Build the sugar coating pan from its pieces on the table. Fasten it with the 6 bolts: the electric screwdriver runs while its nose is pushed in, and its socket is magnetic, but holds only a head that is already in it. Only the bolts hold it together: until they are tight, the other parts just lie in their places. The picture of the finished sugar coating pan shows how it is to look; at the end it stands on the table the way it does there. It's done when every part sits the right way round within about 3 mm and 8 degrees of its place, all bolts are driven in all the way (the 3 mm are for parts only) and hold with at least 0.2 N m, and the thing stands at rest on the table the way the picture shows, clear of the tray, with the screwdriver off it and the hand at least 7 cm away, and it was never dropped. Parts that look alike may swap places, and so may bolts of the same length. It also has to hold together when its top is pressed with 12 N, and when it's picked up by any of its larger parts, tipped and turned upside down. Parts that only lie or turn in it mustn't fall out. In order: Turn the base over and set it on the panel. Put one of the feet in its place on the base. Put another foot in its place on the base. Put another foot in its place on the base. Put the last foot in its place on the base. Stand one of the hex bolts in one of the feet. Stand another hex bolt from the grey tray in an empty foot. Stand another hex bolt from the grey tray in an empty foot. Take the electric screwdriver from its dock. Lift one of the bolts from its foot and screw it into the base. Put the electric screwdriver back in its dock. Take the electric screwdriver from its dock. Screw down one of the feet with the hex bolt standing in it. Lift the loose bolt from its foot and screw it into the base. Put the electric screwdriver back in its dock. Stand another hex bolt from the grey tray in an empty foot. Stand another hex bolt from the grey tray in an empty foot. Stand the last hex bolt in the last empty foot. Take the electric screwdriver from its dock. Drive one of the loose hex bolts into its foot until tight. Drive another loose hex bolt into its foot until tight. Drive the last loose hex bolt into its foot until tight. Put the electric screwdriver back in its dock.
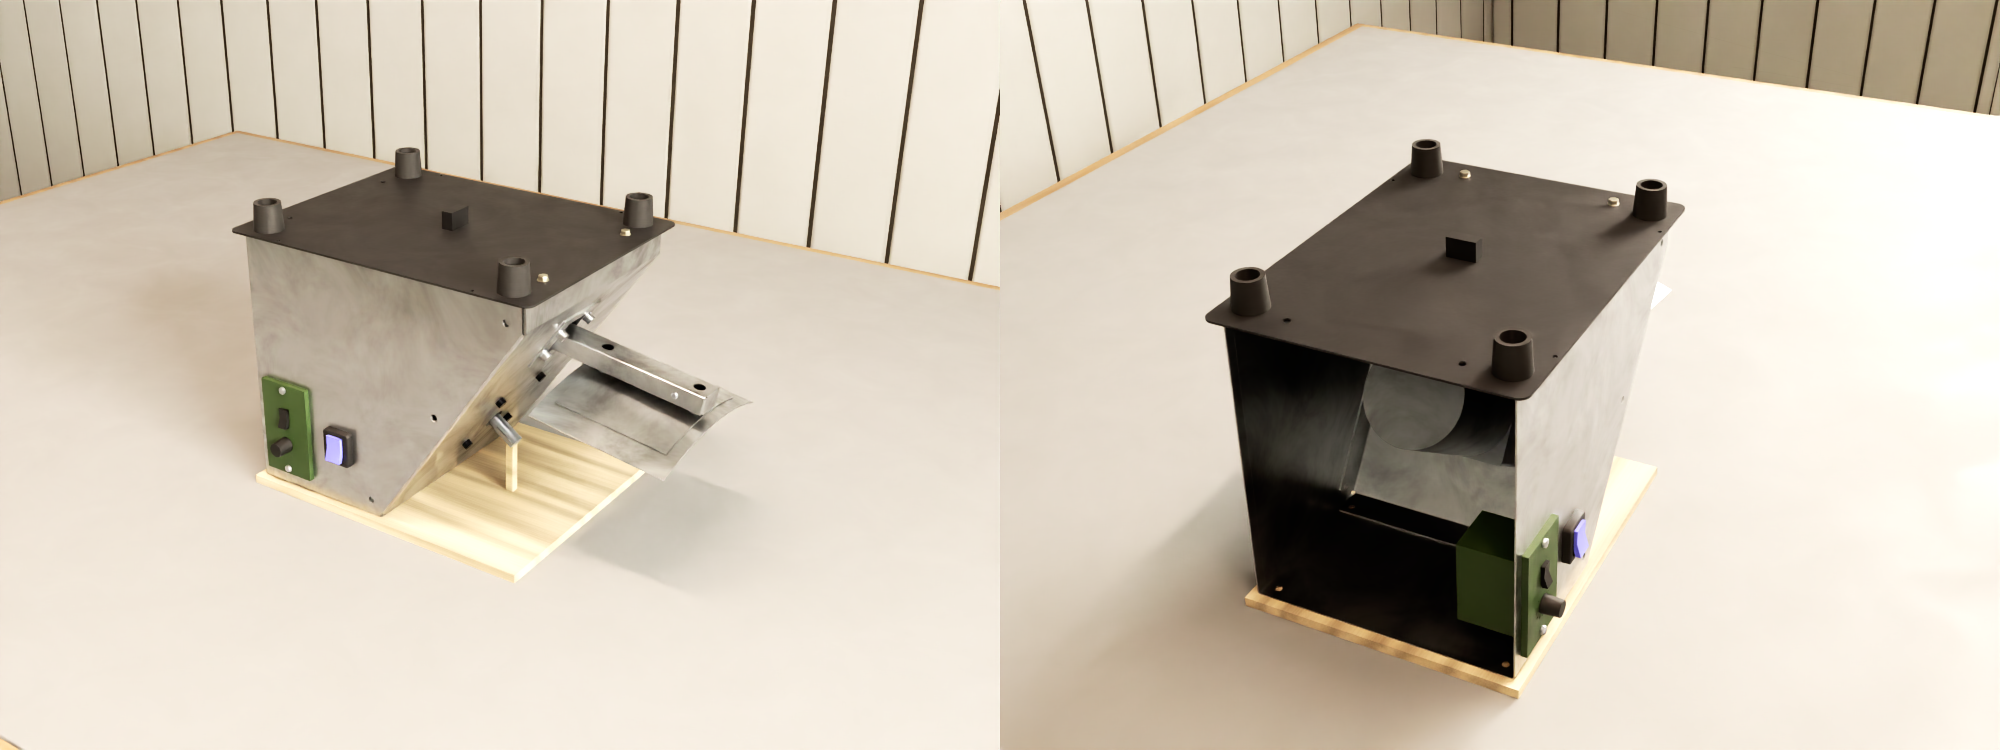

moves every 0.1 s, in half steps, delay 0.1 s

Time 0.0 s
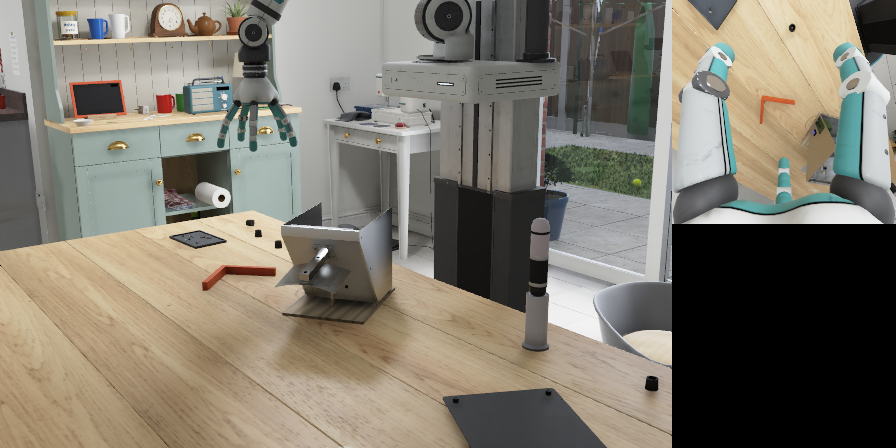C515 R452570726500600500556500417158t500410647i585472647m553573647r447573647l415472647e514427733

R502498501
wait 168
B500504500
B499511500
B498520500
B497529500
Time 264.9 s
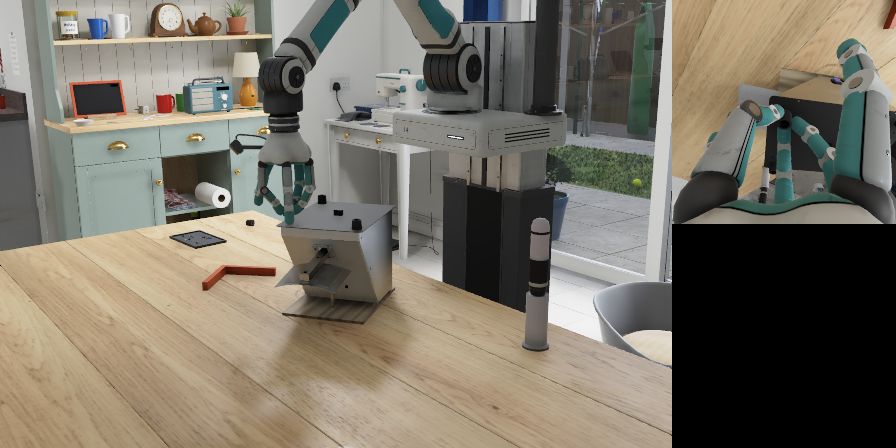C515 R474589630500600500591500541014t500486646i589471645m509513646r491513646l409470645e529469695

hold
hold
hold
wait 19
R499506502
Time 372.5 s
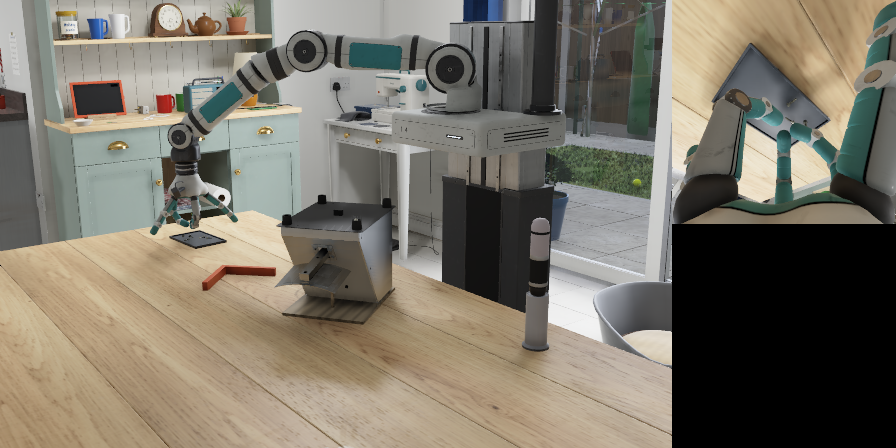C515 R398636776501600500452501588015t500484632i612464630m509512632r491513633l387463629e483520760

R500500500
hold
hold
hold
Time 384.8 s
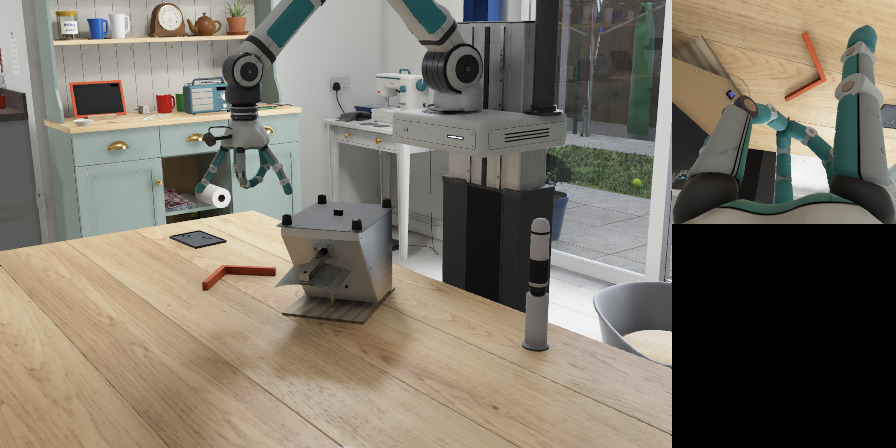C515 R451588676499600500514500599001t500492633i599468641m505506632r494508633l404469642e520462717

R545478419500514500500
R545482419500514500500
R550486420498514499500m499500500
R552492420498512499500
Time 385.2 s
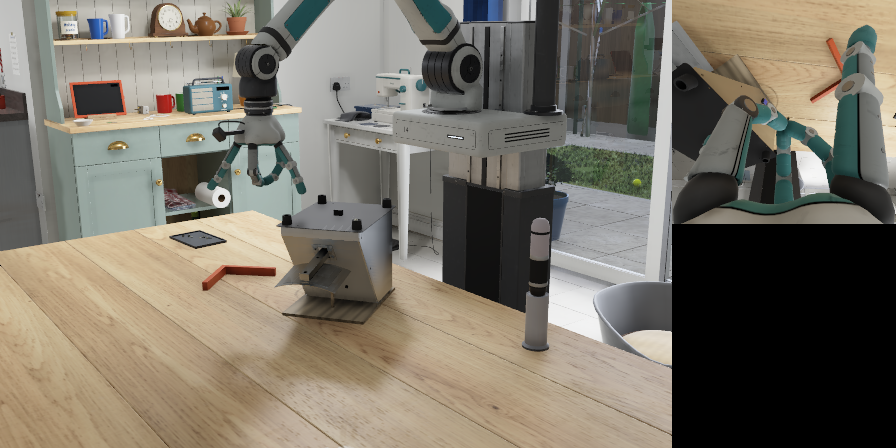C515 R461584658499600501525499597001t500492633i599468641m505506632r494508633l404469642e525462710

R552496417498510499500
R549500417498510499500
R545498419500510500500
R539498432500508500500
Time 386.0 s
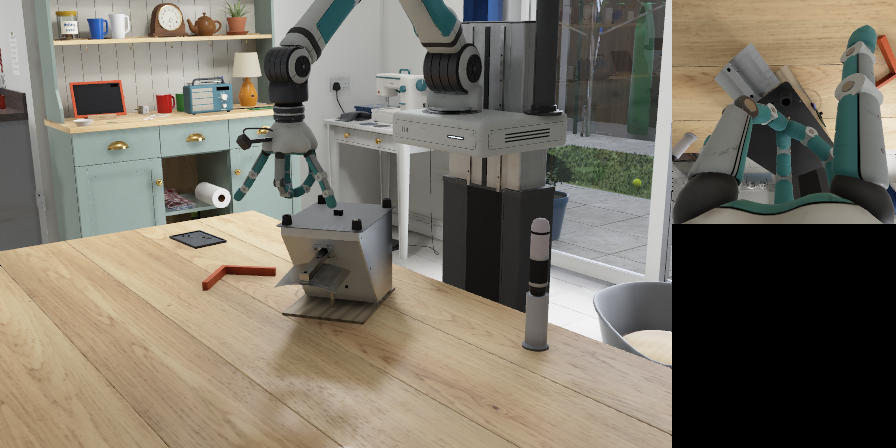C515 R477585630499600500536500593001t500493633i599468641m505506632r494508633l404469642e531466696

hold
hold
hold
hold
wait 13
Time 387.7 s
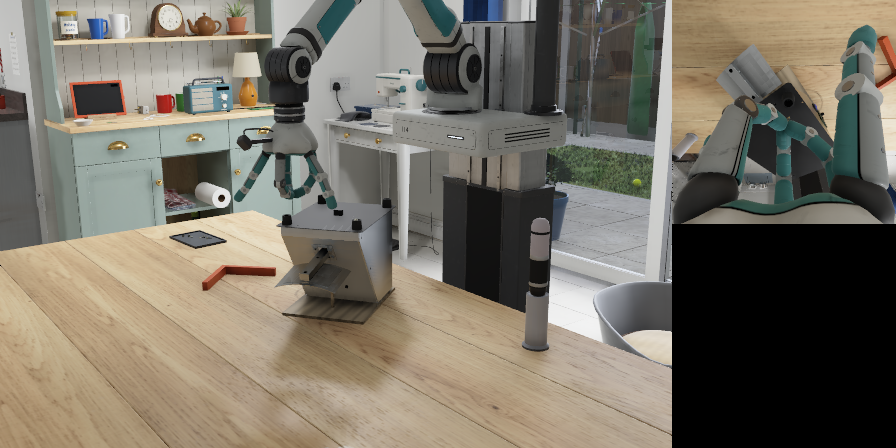C515 R477585629499600500536500593001t500493633i599468641m505506632r494508633l404469642e531466696

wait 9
R501498503500502500500
R501498503497504498500
R501500503493508495500
R498500503487514491500
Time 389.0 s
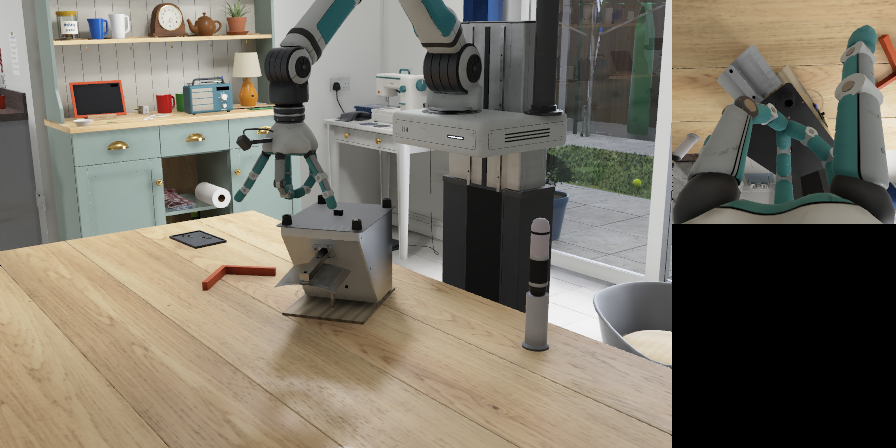C515 R477585629500600499538501593001t500493633i599468641m505506632r494508633l404469642e531466697

R498502503480520486500
R497502505476524481500r502498498
R497502505473528479500
R497502505473528476500
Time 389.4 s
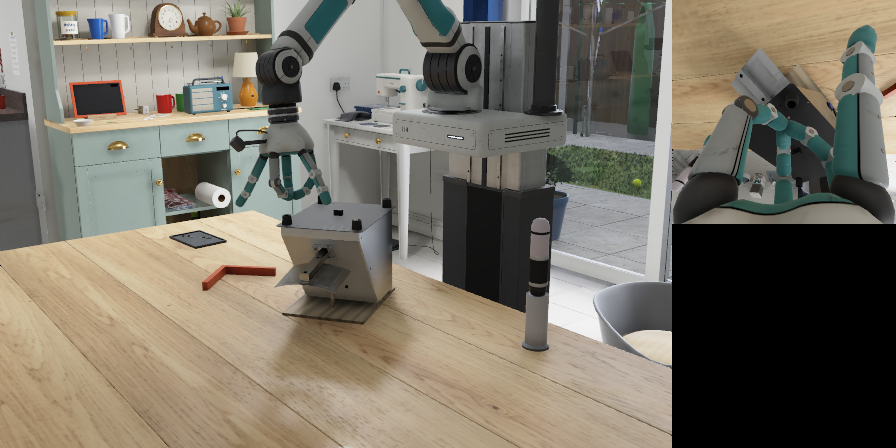C515 R477586629510598483552509585001t500493633i599468641m505506632r494508633l404469642e528465701

R497504505474528475500
R497504505475528473500
R498502506476526471500m499499499
R497502505477524470500
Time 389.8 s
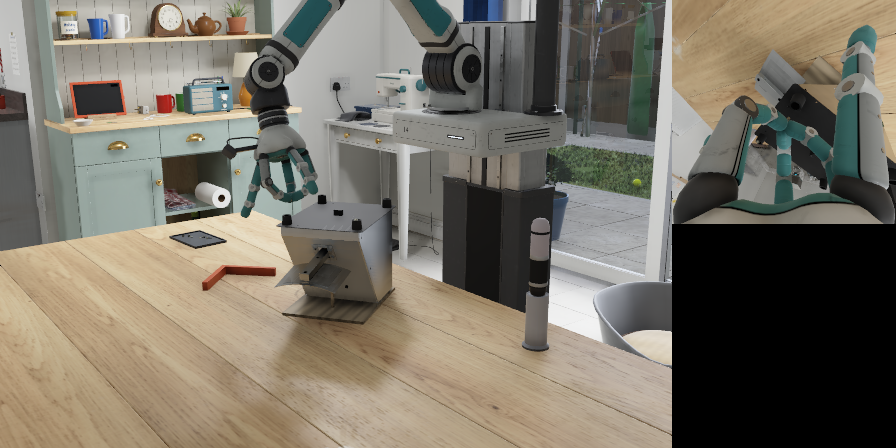C515 R476586629521591464569512571001t500493632i599468641m505506633r494508633l404469642e524466704

R497502505478524468500
R497502505479524467500
R498504506479524467500
R498504506480522465500
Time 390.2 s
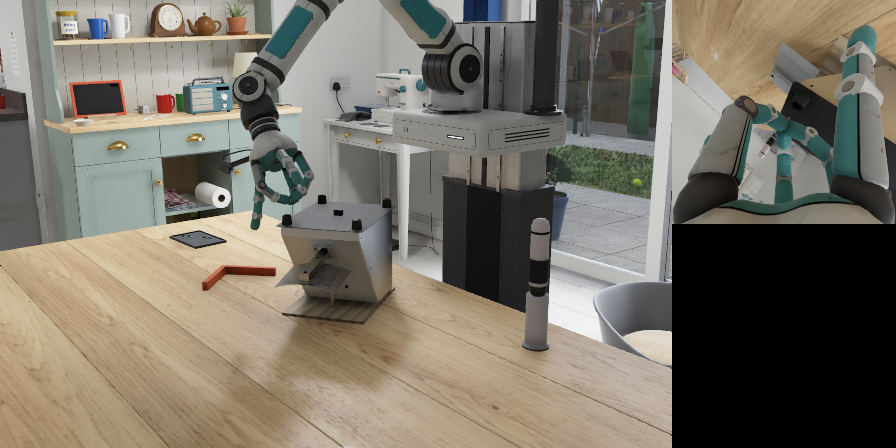C515 R476587628532578446583504556001t500493632i599468641m505506633r494508633l404469642e517470707

R498504506482520463500
R498504503482518463500
R498504503482516463500
R498506503485514468500
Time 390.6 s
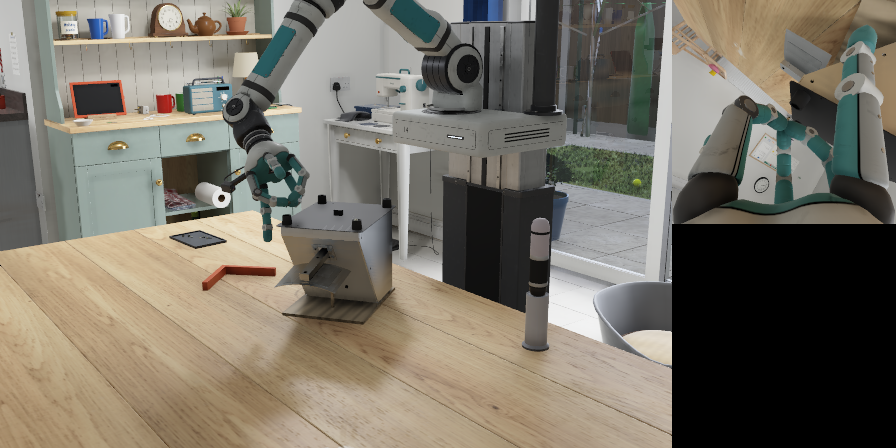C515 R476588628541559431590487543001t500493632i599468641m505506633r494508633l404469642e510476708

R499506502489510473500
R499508502492506483500
R501510503
R502508501
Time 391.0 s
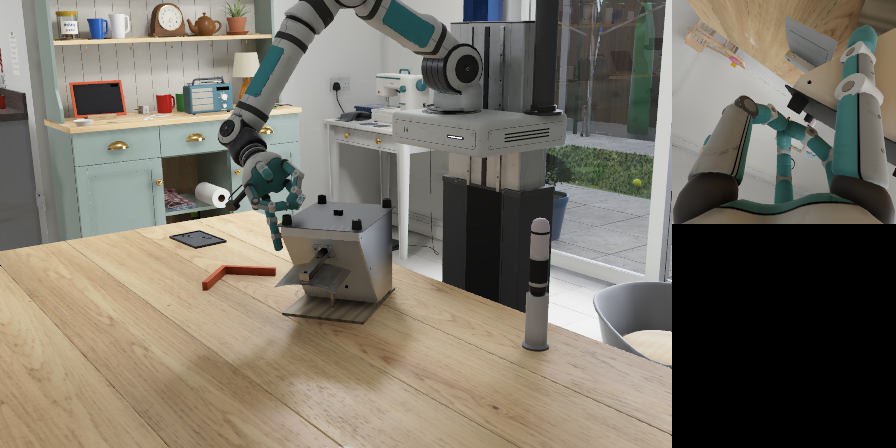C515 R475589628546544423589473537001t500493632i599468641m505506633r494508633l404469642e504483708

hold
hold
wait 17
R502500504
R502502504
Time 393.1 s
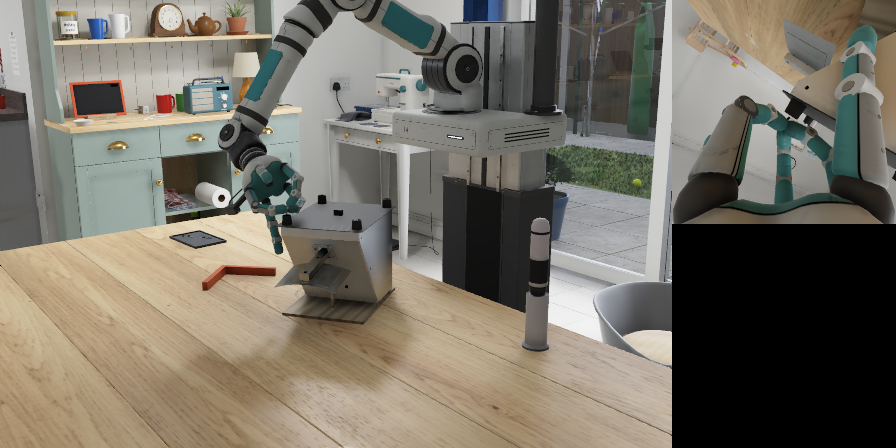C515 R475590628546544423589473537001t500493632i599468641m505506632r494508633l404469642e504484708

R501504503
R501502503
R499500504
R500498507
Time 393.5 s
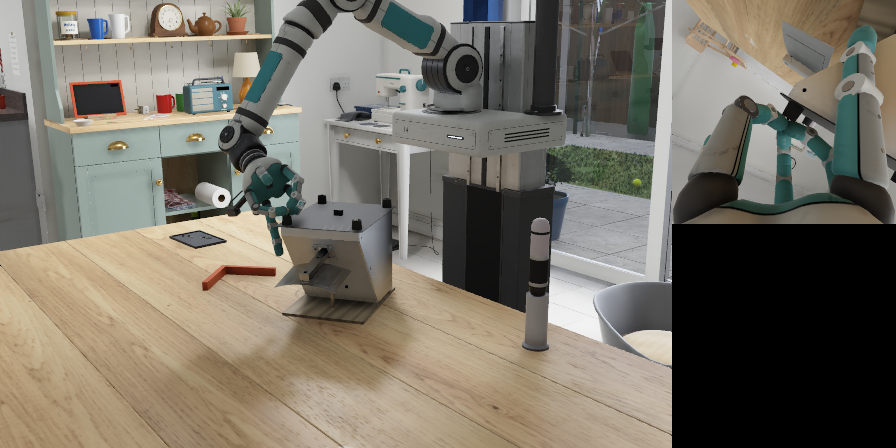C515 R475591628546544423589473537001t500493632i599468641m505506632r494508633l404469642e503484708

hold
R499498504t500503498i504499497r501498499
Rt500501499i502500499r500499500
Rt500499500i501500500m500501500r500501500
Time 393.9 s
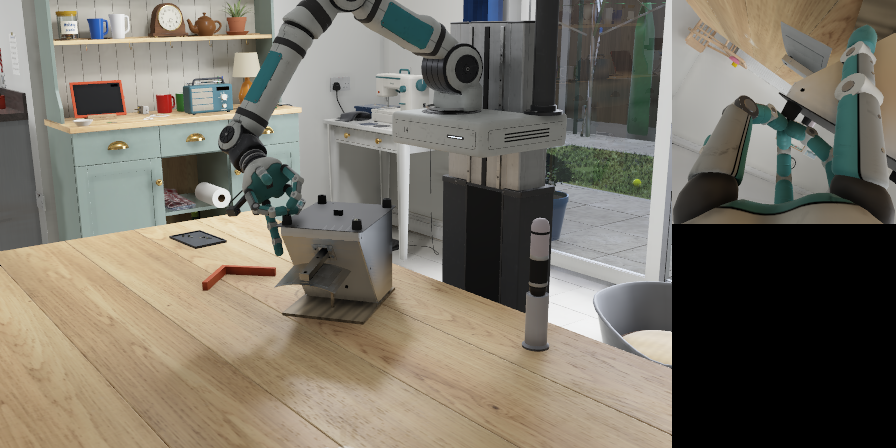C515 R475591629546544423589473537001t500493633i599468641m505506633r494508633l404469642e503485708

hold
Rt500499500m501501500r499501500
Rt500499500i499500500m501501500r499501500
Rt500498500i499500501m502502500r498502500
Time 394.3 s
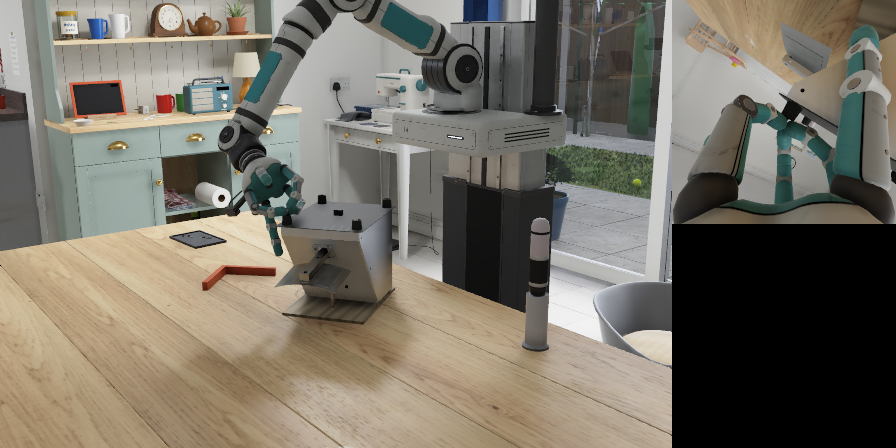C515 R475591629546544423589473537002t500492633i599468641m505507632r494509633l404469642e503485708

Rt500497500i507498495m501502500r500501500l492498495
Ri511496492l488496492
Ri511496491m500501500r501499500l487496491
Ri508497493l490497492
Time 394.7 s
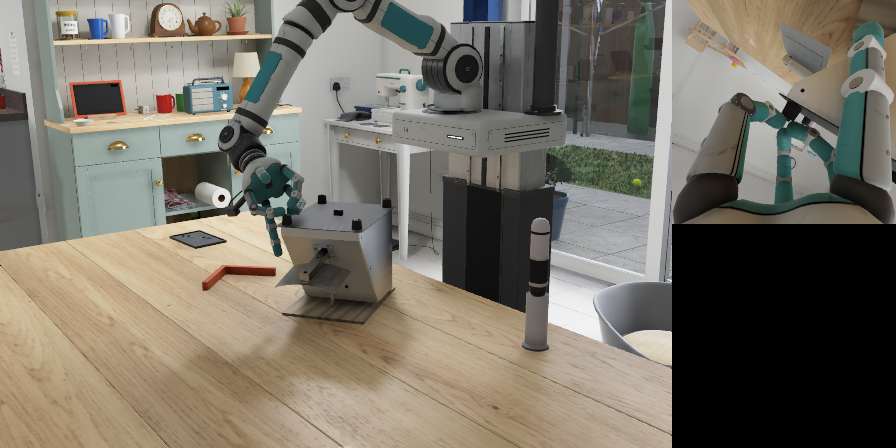C515 R475591629546544423589473537007t500489633i606466636m507509632r493510633l396466637e503485708

Ri504499496
Ri504499496l496499497
Ri504499497l496499497
Ri504499496l497499497
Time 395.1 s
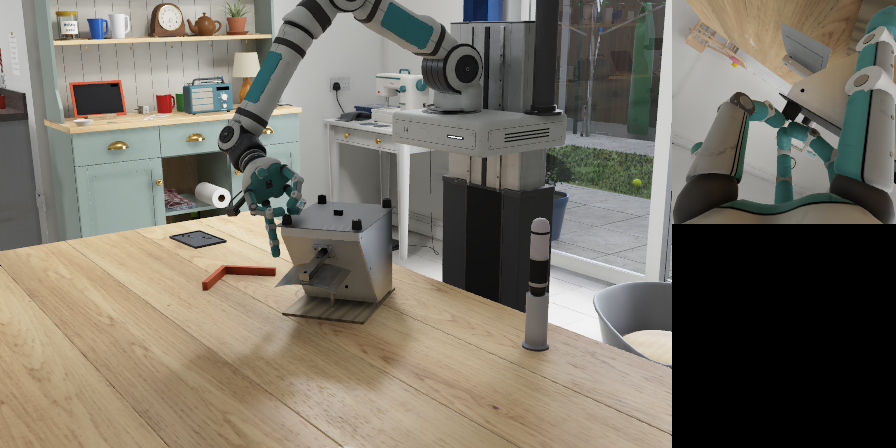C515 R475591629546544423589473537007t500488633i609464633m507509632r493509633l390464632e503485708

hold
hold
hold
R502496501t500498500m501502500r499501499
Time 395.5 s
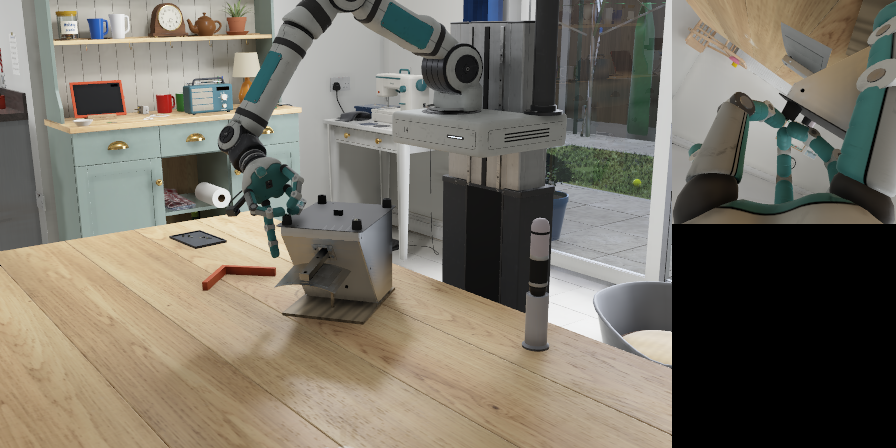C515 R475591629546544423589473537007t500488633i612463629m507509632r493509633l389464631e503485708

R503486502499498502500t500497500m502503500r498503499
R503476502502496508500
R503478502508492520500
R504486501513488531500
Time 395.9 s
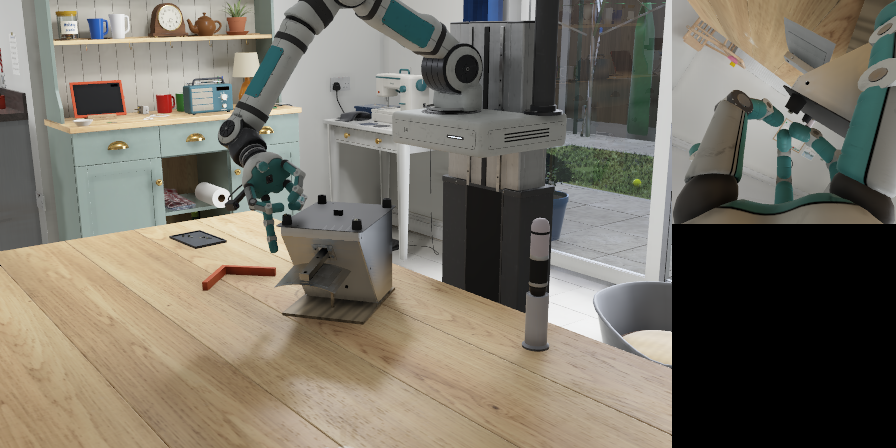C515 R475588629545547424589477539012t500486633i613463629m509511632r492512632l389464631e504482709

R503490499515486535500
R502490501517484536500
R502490501518480537500
R502490501518480537500
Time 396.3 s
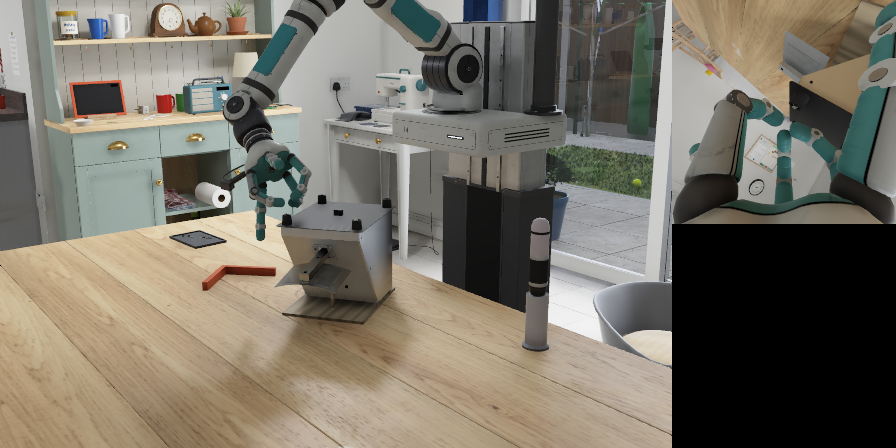C515 R475587629539566436588495547013t500485633i613463629m509512633r491512632l389464631e511474708

R503490499520478535500
R504492501521476533500
R504492501520476531500
R504492501520476531500
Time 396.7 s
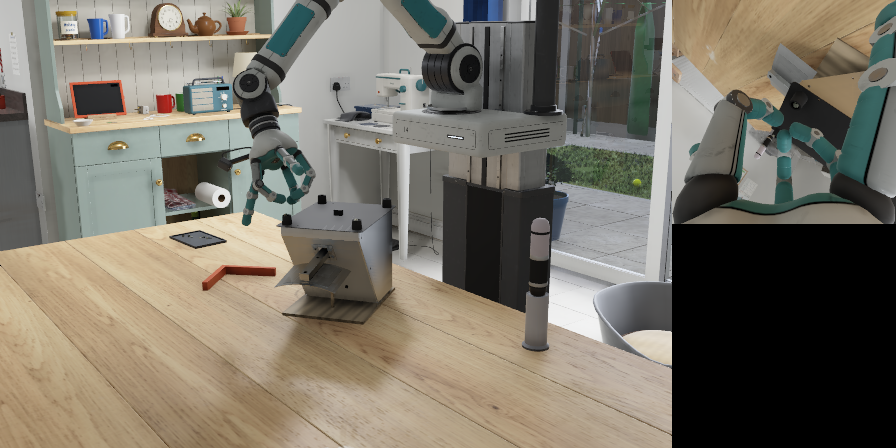C515 R476586629529583452578508562013t500485633i613463629m509512633r491512632l389464631e519469706

R504492501523474530500
R503492499524474529500
R503494499524474526500
R504494501525472524500
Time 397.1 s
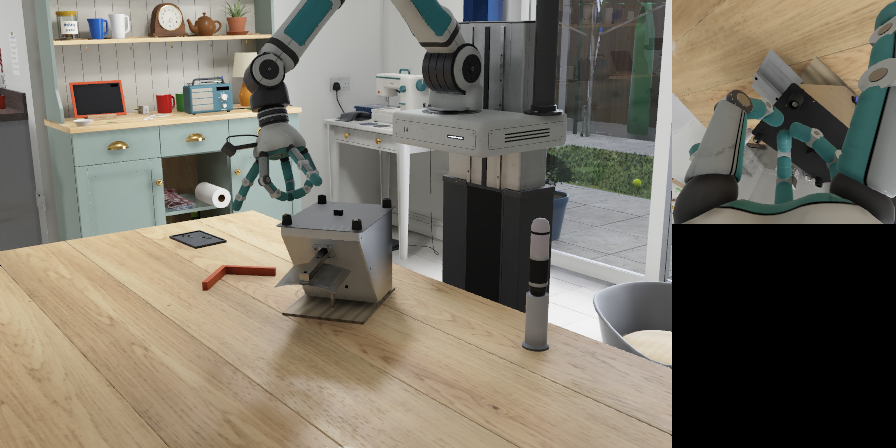C515 R476586629517594472562512577013t500485633i613463629m509512633r491512632l389464631e525466703

R506494502526470522500
R508494503527472521500
R516494508524474519500
R526494518520478514500
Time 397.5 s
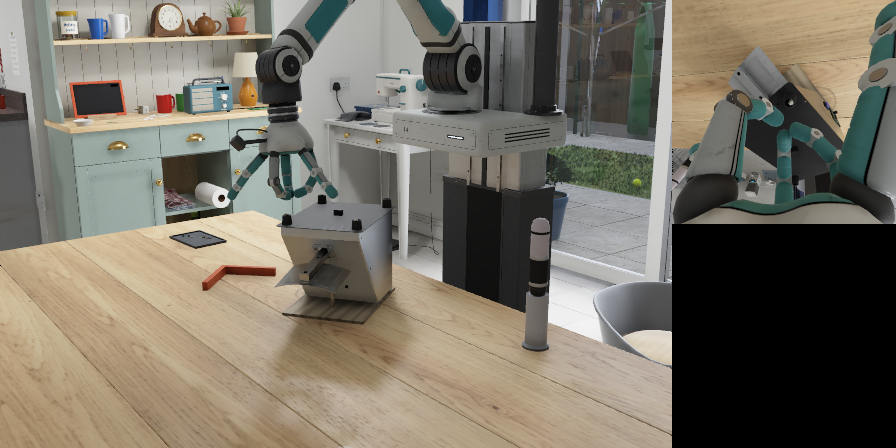C515 R477585630503600495540503591013t500485633i613463629m509512633r491512632l389464631e531465698

R544504535512488508500
R554512544
R548512540
R534508525
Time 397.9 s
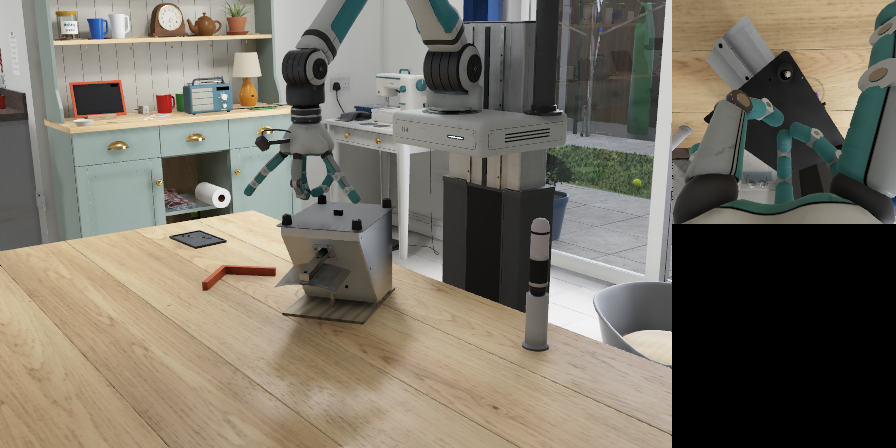C515 R486586637500600500535500594013t500485633i613463629m509512633r491512632l389464631e535462700

R519504515
R509502508
R504498505
hold
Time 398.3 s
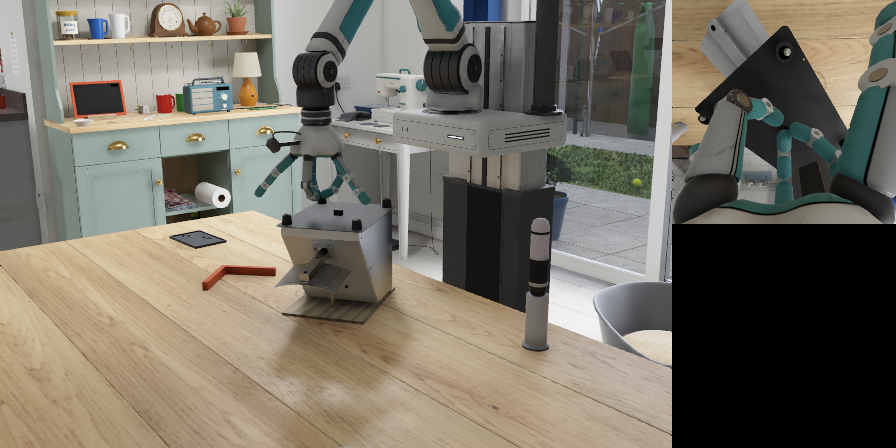C515 R490588639500600500535500593013t500485633i613463629m509512633r491512632l389464631e537459702

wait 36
R498490511t500499500m500501500r499501500
R491476523
R480472540500498500500
R466484561
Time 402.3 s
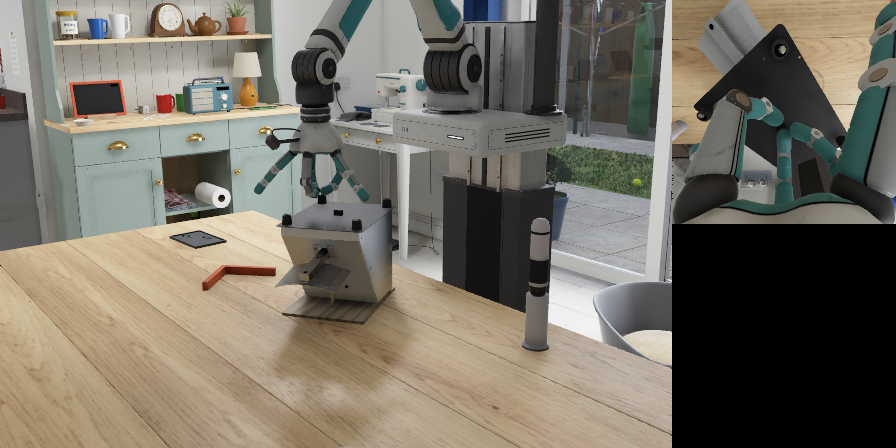C515 R489585641500600500536500593015t500485633i613463629m509512632r491513632l389464631e538458704

R456496579500496500500
R451498585500494500500
R453496587502494501500
R453498584502494501500
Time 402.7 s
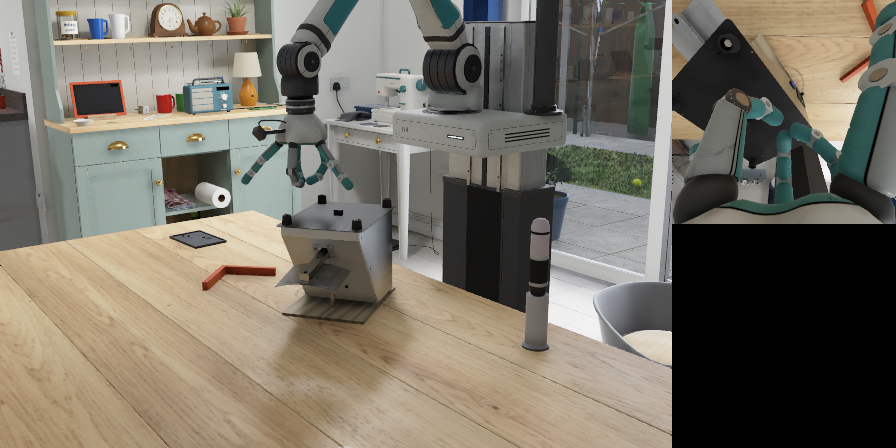C515 R480584656500600500533500595015t500484633i613463629m509513633r491513632l389464631e536455711

R451500583500494500500
R451500585500494500500
R453500587502494501500
R454504585502494501500
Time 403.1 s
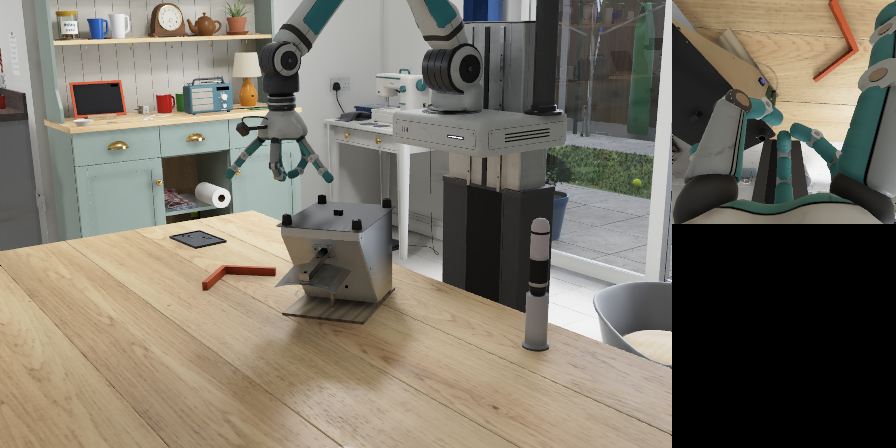C515 R469584674501600500528500596015t500484633i613463629m509513633r491513632l389464631e533454718

R454510582502492501500
R455518581500492500500
R453524579500492500500
R453530579502492501500
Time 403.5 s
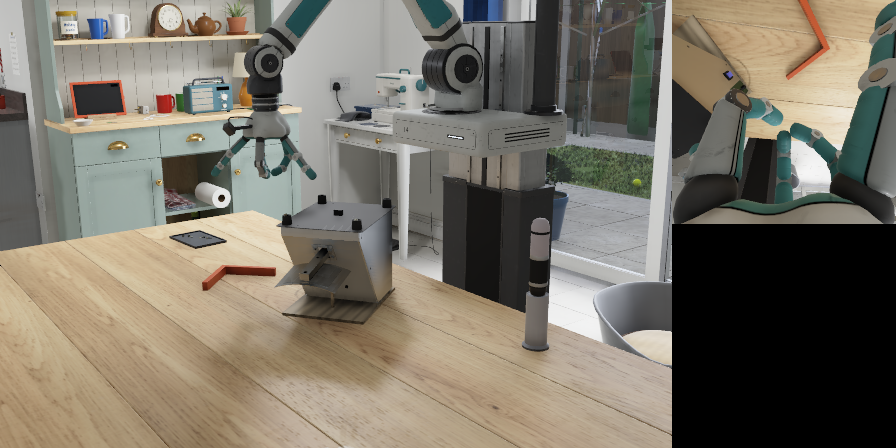C515 R458587694501600500522500597015t500484633i613463629m509513633r491513632l389464631e526456725

R456534579502492501500
R457536577501492503500
R460538577499492502500
R461540575500492500500
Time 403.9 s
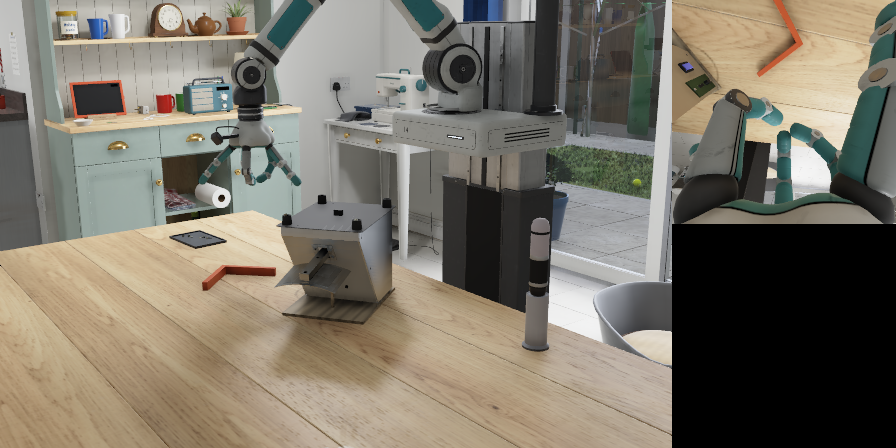C515 R449594708500600500517500599015t500484633i613463629m509513633r491513632l389464631e519459729

R461540575502492501500
R459542574502492501500
R458542576502492501500
R457542577501492503500
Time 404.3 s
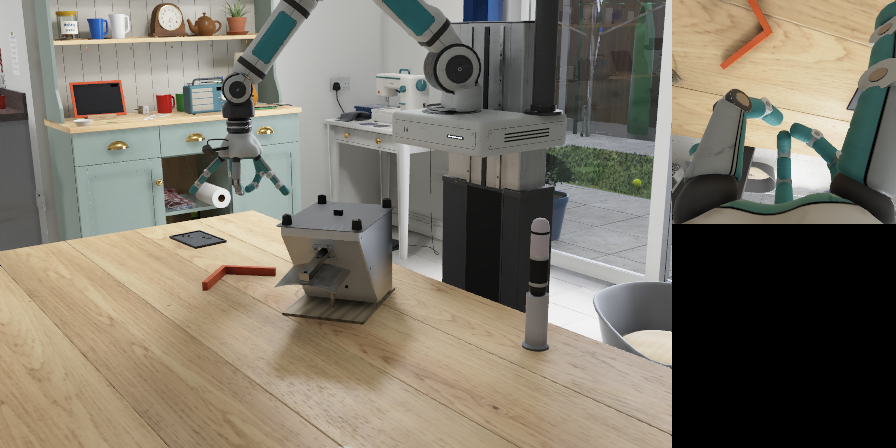C515 R439604727501600500510500600015t500484633i613463629m509513633r491513632l389464631e507468737

R457542577501492503500
R459542578500492500500
R460542577500494500500
R458540576501494503500
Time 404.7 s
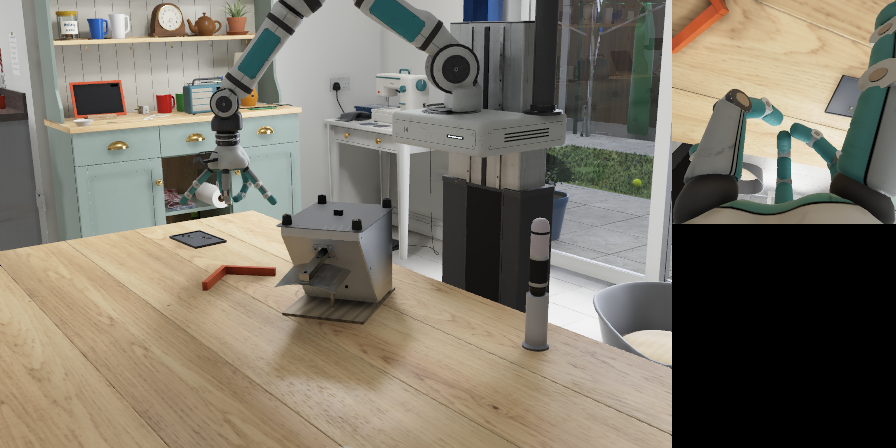C515 R431612741501600500505500600015t500484633i613463629m509513633r491513632l389464631e500476743

R458538576501494503500
R460542577502494501500
R461544575502494501500
R459542574502494501500
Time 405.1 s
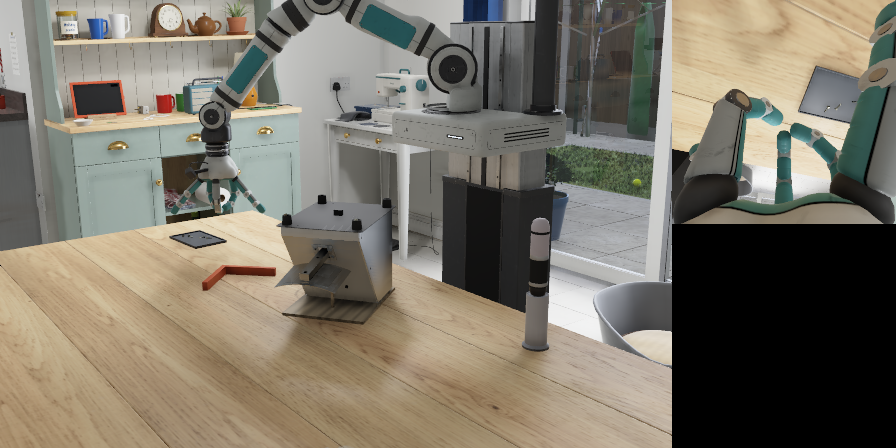C515 R420623760501600500499500600015t500484633i613463629m509513633r491513632l389464631e491490753

R459538574501494503500
R460538572
R467536562500496500500
R477532540
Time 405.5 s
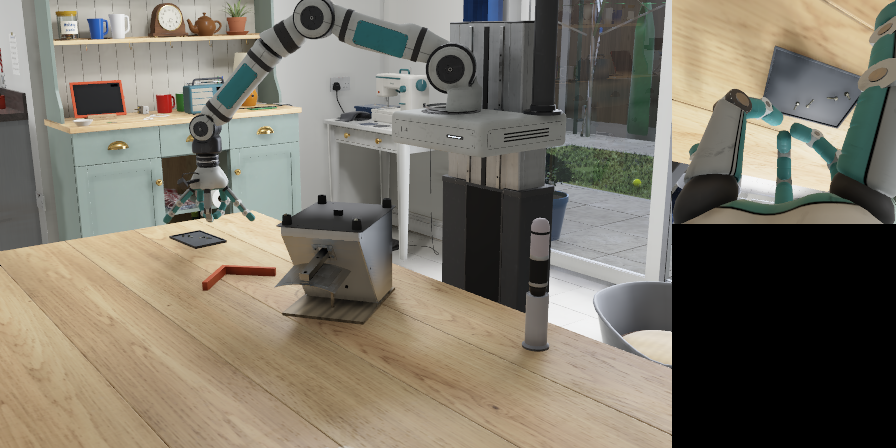C515 R411632776500600500496500600015t500484633i613463629m509513633r491513632l389464631e487505761

R488522521
R494510508
R498504503501500503500
hold
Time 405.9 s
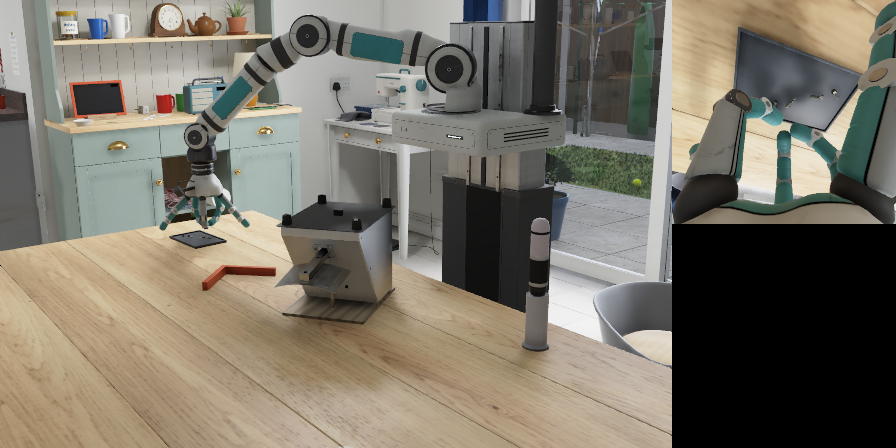C515 R408637780501600500495500600015t500484633i613463629m509513633r491513632l389464631e486510763

R502498501
hold
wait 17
R501498498
R498508496500502500500
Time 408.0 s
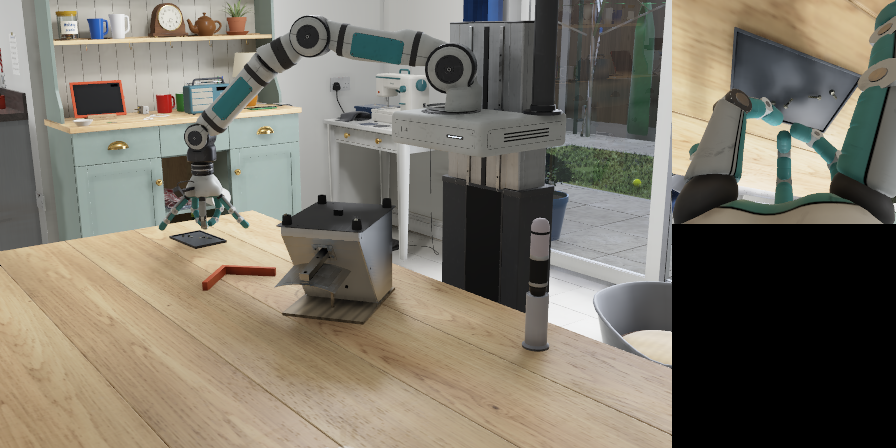C515 R408637780500600500495500600015t500484633i613463629m509513633r491513632l389464631e486510763

R494520491500506500500
R494524491
R496518495
R500514500500502500500
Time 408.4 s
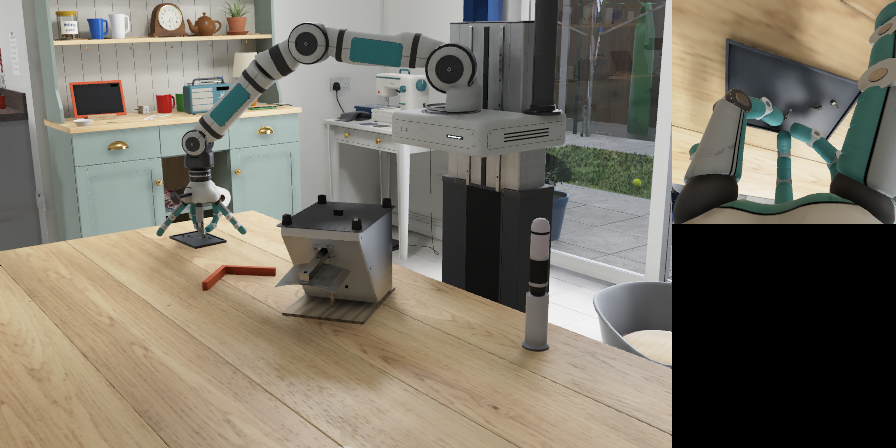C515 R406641779500600500497500600015t500484633i613463629m509513633r491513632l389464631e485515762

R500510500
R503510499
R503508499
R503504499
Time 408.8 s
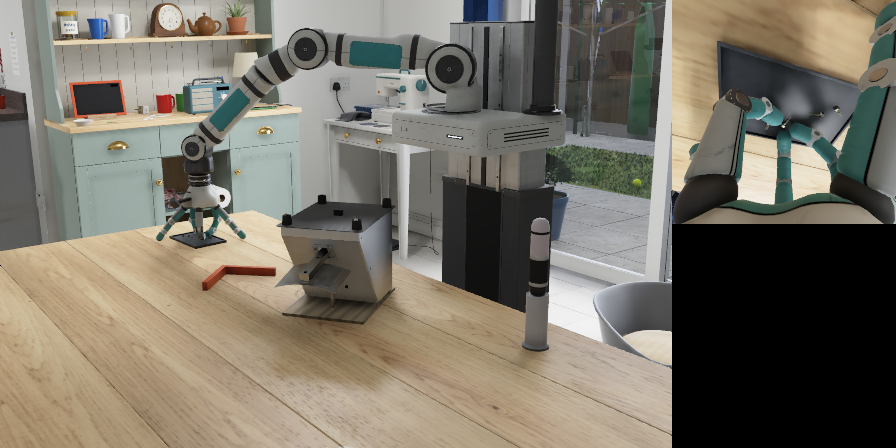C515 R406644779500600500498500600015t500484633i613463629m509513633r491513632l389464631e484518762

Rr500500501
Rt500499500
hold
Rr499501502
hold
hold
Rr499502502
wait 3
Rt500503500m499498500r501499501
Rt500505500m497496500r502497501
hold
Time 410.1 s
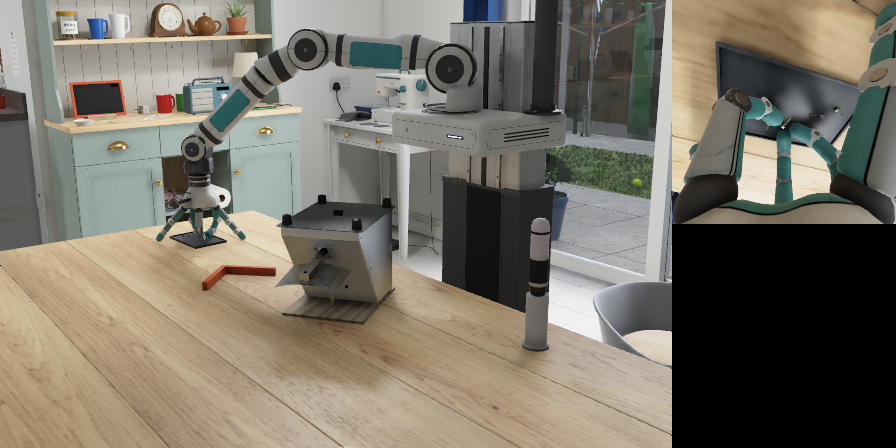C515 R406644779500600500498500600013t500485633i613463629m509512633r492512632l389464631e484518762

Rt500505500m497496500r503496500
Rt500505500m497496500r503496500
Rt500505500m497496500
Rt500499500m496496501r504496500
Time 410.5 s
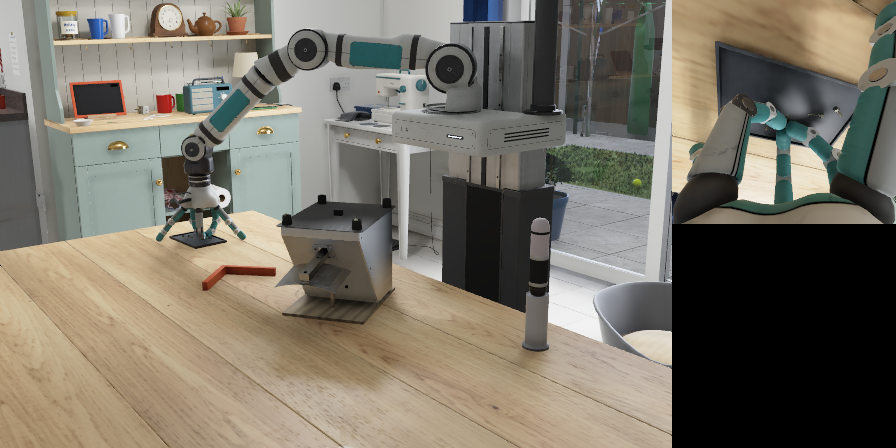C515 R406644779500600500498500600002t500492633i613463629m506507633r493508633l389464631e484518762

Rt500501498i499500501m498500498r502499498l499500499
Rt500503497i496501504m498499497r502498497l502501502
Ri494502505m498500497l504501504
Rt500504498i494502505m497499498r503498498l505501504
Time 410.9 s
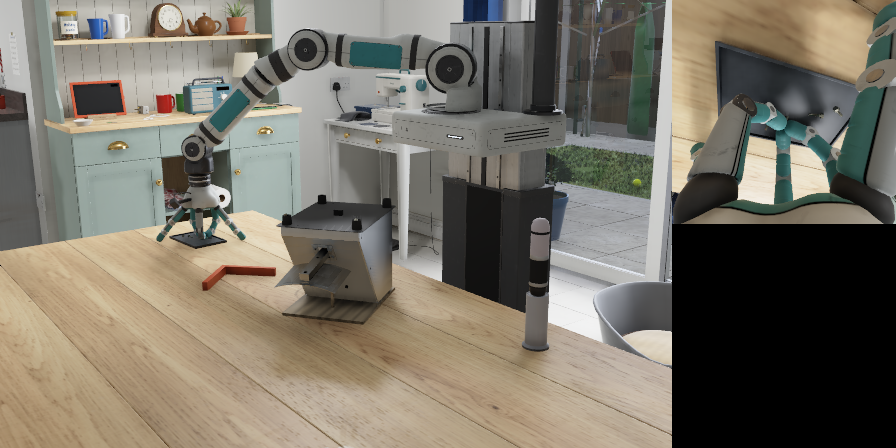C515 R406644779500600500498500600002t500492632i611464631m506506632r494507632l390465632e484518762

Ri494502505l505501504
R503496499i494502505l504501503
R503490499i494502504l504502503
R503484499i494502504
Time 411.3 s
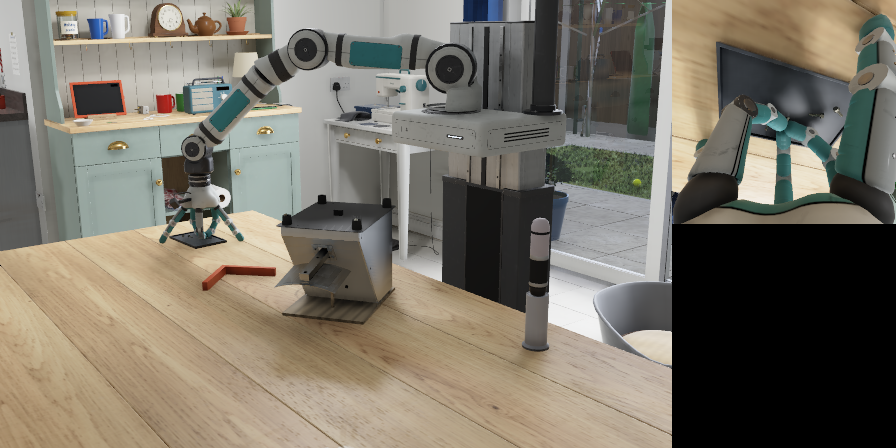C515 R406644779500600500498500600001t500492632i604466636m505506632r494507633l396466637e484518762

R502478501i495502503r502497498l503501502
R502478501i495502503l503501502
R503480499l503501502
R503484499l503501502
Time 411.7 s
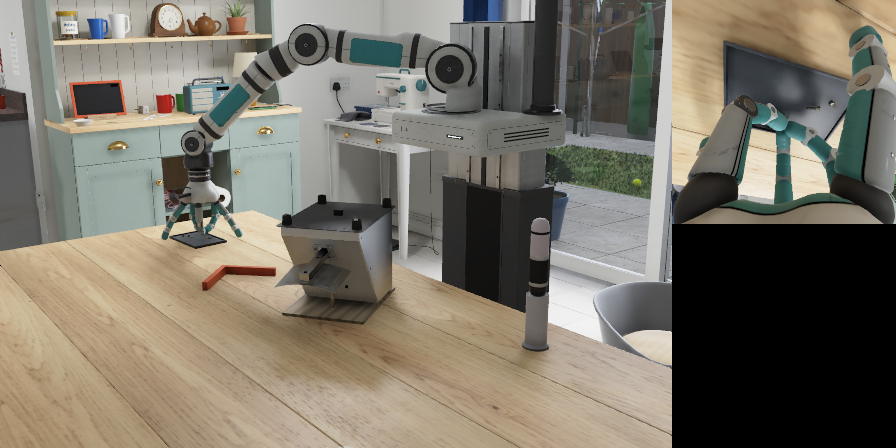C515 R406640779500600500498500600001t500492632i597469641m505506632r494507633l400468639e485515762

hold
Rl502501501
R503498499
Rl502500501
Rl502500501
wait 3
